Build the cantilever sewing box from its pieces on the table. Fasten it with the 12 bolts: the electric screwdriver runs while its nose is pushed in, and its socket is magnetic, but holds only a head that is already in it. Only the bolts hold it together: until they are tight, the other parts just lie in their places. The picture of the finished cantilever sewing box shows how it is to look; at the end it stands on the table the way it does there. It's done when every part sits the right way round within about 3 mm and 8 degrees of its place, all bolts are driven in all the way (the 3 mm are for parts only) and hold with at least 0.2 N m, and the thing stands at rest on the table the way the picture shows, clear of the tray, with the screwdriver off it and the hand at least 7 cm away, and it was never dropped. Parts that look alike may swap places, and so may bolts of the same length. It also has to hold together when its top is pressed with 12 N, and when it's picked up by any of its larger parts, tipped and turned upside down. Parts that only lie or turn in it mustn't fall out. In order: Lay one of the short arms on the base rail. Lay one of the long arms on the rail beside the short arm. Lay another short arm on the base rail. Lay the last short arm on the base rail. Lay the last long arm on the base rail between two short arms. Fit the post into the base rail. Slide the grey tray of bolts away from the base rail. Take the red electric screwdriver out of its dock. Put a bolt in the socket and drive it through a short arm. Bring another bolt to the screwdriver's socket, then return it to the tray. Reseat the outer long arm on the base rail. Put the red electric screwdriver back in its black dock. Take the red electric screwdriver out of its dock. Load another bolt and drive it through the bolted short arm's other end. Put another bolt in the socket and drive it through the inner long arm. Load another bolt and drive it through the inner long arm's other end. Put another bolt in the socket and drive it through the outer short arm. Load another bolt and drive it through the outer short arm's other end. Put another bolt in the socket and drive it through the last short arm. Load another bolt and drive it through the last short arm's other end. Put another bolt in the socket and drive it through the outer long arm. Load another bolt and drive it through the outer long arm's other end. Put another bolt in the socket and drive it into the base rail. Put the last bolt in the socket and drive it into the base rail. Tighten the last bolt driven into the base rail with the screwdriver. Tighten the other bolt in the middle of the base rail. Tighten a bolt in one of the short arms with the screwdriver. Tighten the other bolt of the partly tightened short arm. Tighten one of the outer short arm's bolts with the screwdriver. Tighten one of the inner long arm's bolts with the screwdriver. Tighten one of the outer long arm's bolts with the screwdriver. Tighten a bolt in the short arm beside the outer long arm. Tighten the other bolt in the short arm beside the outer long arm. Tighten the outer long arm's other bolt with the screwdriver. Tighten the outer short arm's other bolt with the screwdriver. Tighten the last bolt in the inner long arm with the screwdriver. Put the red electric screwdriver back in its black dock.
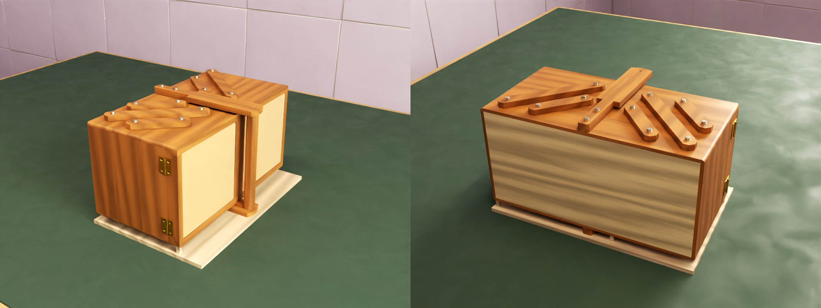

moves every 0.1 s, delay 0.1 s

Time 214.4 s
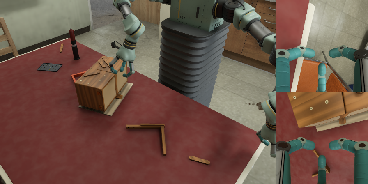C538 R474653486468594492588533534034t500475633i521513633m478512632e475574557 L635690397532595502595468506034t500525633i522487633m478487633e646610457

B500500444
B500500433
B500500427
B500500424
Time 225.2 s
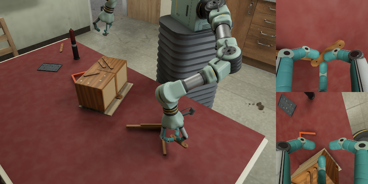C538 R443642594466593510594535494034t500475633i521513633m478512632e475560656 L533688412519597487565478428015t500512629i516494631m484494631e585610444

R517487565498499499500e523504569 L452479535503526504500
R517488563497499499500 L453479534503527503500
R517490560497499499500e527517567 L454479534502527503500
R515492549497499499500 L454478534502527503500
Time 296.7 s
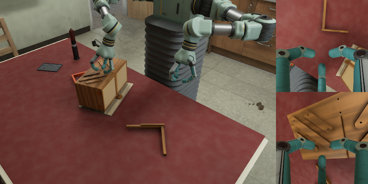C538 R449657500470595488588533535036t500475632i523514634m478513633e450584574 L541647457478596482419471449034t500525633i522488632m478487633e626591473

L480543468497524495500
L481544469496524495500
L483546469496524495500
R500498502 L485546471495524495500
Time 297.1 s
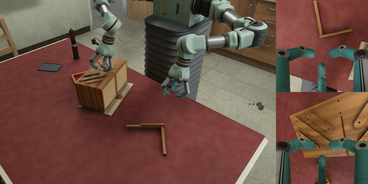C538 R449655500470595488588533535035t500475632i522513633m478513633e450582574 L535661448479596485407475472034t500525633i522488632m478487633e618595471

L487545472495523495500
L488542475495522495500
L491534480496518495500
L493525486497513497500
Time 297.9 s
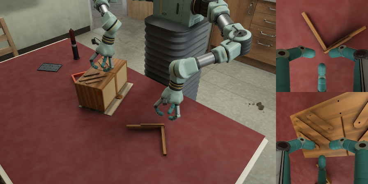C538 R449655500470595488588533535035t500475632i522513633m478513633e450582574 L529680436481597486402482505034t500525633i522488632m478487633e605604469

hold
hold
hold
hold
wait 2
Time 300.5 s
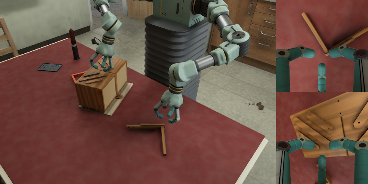C538 R449655500470595488588533535035t500475632i522513633m478513633e450582574 L529686433481597485402482505034t500525633i522488632m478487633e601609470

L495555482
L496547486
L497537490t500498500i498500501m502501500
L498524494t500498499i497501499m504502498
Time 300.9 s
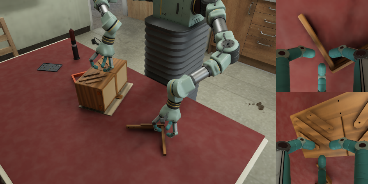C538 R449655500470595488588533535035t500475632i522513633m478513633e450582574 L527701428481597486402482505034t500525633i522488632m478487633e595616471

L498515497t500494497i493504496m508505495
Lt500499500i500501500m500501500
L499503501t500501501m498499501
hold
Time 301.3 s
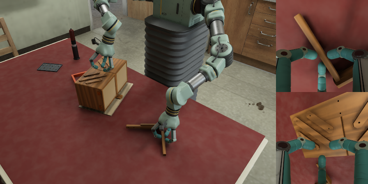C538 R449655500470595488588533535035t500475632i522513633m478513633e450582574 L526707426481597485402482505024t500521631i517490630m483490630e591621473

Lt500498501i498501501m502501501
Lt500495500i496502500
Lt500495500m504502500
Lt500495500i496502500m504502500
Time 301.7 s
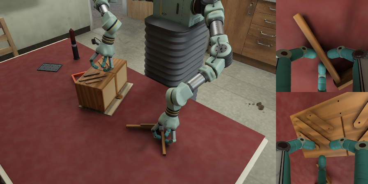C538 R449655500470595488588533535035t500475632i522513633m478513633e450582574 L526708426481597485402482505024t500520633i517490633m483490633e591621473

Lt500499499i498501499m502501499
Lt500496497i494504496m506504496
Lt500493494i490507492m510506492
Lt500492494i489507491m510506492
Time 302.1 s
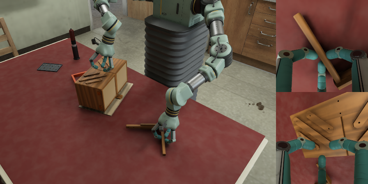C538 R449655500470595488588533535035t500475632i522513633m478513633e450582574 L526708426481597485402482505018t500518632i514491632m487491631e590621473

Lt500491495i490507493m509507494
Li494507496m506507495
Li497507498
Lt500491496m504508495
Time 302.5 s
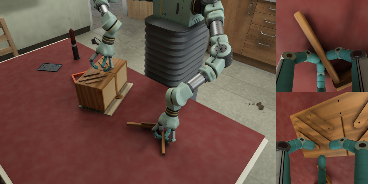C538 R449655500470595488588533535035t500475632i522513633m478513633e450582574 L526708426481597485402482505011t500517631i507491629m491491630e590621473

Li499508498
Lt500491495
Lm504509495
hold
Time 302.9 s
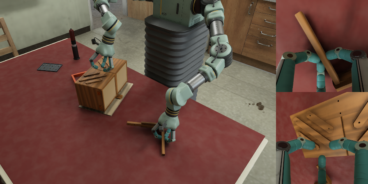C538 R449655500470595488588533535035t500475632i522513633m478513633e450582574 L526708426481597485402482505011t500517631i507491629m491492630e590621473

Li500508497m504509494
hold
hold
Li500508498m503510494
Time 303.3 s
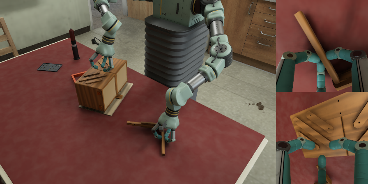C538 R449655500470595488588533535035t500475632i522513633m478513633e450582574 L526708426481597485402482505011t500517631i507492629m492492630e590621473

hold
Li501509498
hold
hold
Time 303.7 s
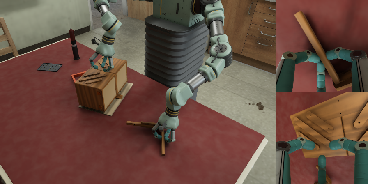C538 R449655500470595488588533535035t500475632i522513633m478513633e450582574 L526708426481597485402482505010t500517632i507492629m491492630e590621473

Li502508499
hold
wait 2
Li503508499m502510494
hold
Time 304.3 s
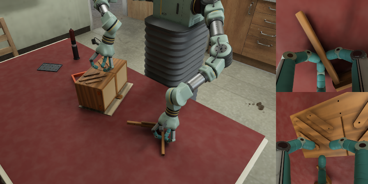C538 R449655500470595488588533535035t500475632i522513633m478513633e450582574 L526708426481597485402482505010t500517632i507492629m492492630e590621473

Lm502511494
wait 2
Li503508499
hold
Lt500490494
Li503508500
hold
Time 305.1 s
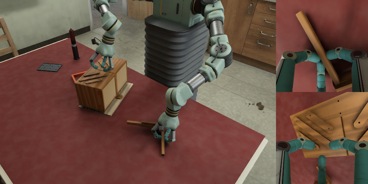C538 R449655500470595488588533535035t500475632i522513633m478513633e450582574 L526708426481597485402482505011t500518632i508492630m491492630e590621473

hold
hold
Li502509498m502510494
hold
hold
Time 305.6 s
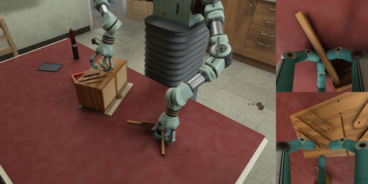C538 R449655500470595488588533535035t500475632i522513633m478513633e450582574 L526708426481597485402482505011t500518632i509493631m491493630e590621473

hold
Li501508497
hold
R503496501500499500500t500499500m499500500 L501496501m502509495
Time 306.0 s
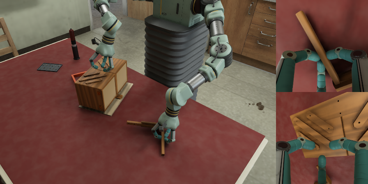C538 R449655500470595488588533535035t500475632i522513633m478513633e450582574 L526708426481597485402482505011t500518632i510493631m491493629e590621473

R507491501500498500500 L501494501
R516481501499495500500t500497500i502501500m498501500 L500487501
R527469501499492499500 L500477502m501509496
R536459501499489499500t500496500i504502500m496502500 L500466503
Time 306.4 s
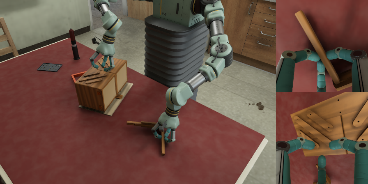C538 R450654500470595487587533536036t500474632i522513633m477513633e450581574 L526707426481597485402482505011t500518632i510493630m491493629e591621472

R542452500499487499500i503502500m497502500 L500456504
R546449500499486499500t500496501i504503501m496503501 L497453509502499502500
R547448501499485499500 L492455517506497505500
R547448503500484499500t500496503i504502503m496502503 L485461528511495508500
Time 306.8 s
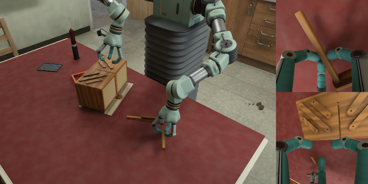C538 R462641499472595483583533546045t500469633i526515633m474515633e452572574 L526697426481597485402482505011t500518632i510493630m491493629e594614471

R548449504500484500500 L480467538515493512500
R548450505501484501500t500498501i502501502 L475471546518492514500
R548452505501484501500m499501501 L474473550520491516500
R542458506501486501500 L474474551521491516500
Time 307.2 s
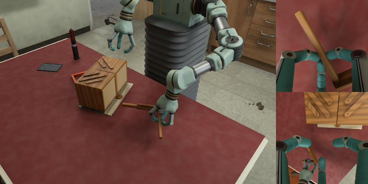C538 R476626499476595478574532559053t500466635i530517636m470517636e457562574 L521686436472596496404472496011t500518632i510493630m491493629e599611470

R533467506501489501500 L475474550521491515500
R521477505t500500501 L476475549522491514500e507506502
R511487504 L477475549523491513500
L477475549523491512500
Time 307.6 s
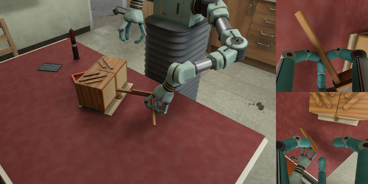C538 R487615500477594476566533568053t500466635i530517636m470518636e462554573 L513679451457590512411460480011t500518632i510493630m491493629e603612470

L478475549524491512500
L479475548524491511500
L480476547524491510500
L481477546525491509500
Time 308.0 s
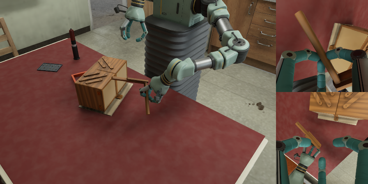C538 R488614500478595476565533569053t500465636i530517636m470518636e463553573 L506672466445579528418457461011t500518632i510493630m491493629e605615471

L482478546525491508500m501509497
L483480546526492508500
L483480545526492508500i500508497
L484480544526493507500t500490493
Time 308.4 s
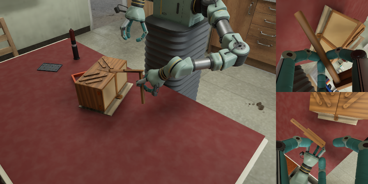C538 R489614500478595476565533569053t500465636i530517636m470518636e463553573 L500664481435563543427464442011t500518632i510493630m491493630e607621473

L486480542526493506500
L488480541526493505500
L489481541526494504500
L489482541526494503500
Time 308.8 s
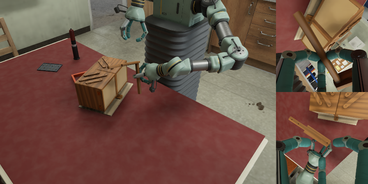C538 R488614500478595476565533569053t500465636i530517636m470518636e463553573 L496659492429548551433476430011t500518631i510493630m491494630e607625475

L489482541526495503500
L489483536523495503500
L491487529519496502500
L494490520513497502500
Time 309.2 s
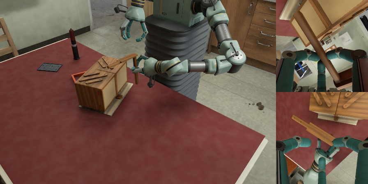C538 R488614500478595476565533569053t500465636i530517636m470518636e463553573 L493654504425532558438494422011t500518631i510493630m491494630e607631477

L497494512507499501500
hold
Lt500490494
hold
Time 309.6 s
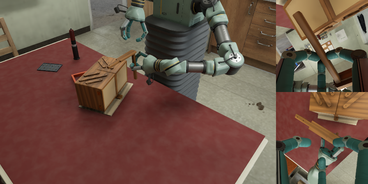C538 R488614500478595476565533569053t500465636i530517636m470518636e463553573 L491652509423524559439502420011t500518631i510493630m491494630e607634479

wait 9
Lm501508496
hold
hold
hold
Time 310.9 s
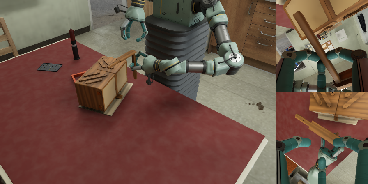C538 R488614500478595476565533569053t500465636i530517636m470518636e463553573 L491651509423524559439502421011t500518631i510493630m491494629e607635479

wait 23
R498502501500499499500
R494512498499498498500
R488525494498497496500
R482540491498496494500
R480547490498496494500
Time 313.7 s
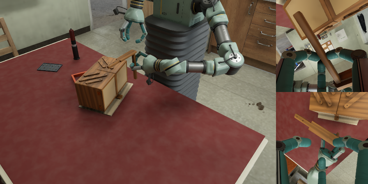C538 R487617499479595475564532569053t500465636i530517636m470518636e461555573 L491651509423524559439502421011t500518631i510493630m491494629e607635479

R483544492498497495500
R490536496t500500499i500500499m500500499
R496525499
R499516501499500499500
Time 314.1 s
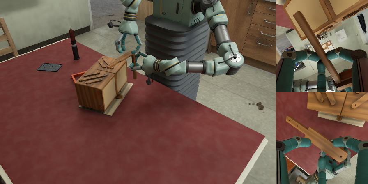C538 R482630496486595473564530571053t500466636i530517636m470518636e456566573 L491652509423524559439502421011t500518631i510493630m491494629e607635479

R500508502
R500504502
hold
Rt500505497i496497497m504497497
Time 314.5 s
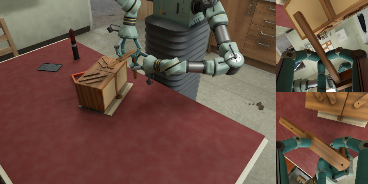C538 R482635496486595472564530571053t500466635i530517635m470517635e455570573 L491651509423524559439502421011t500518631i510493630m491494629e607635479

hold
Rt500502500i499500500m501499500
Rt500502500i496498498m504498498
Rt500505497i491495495m509495495
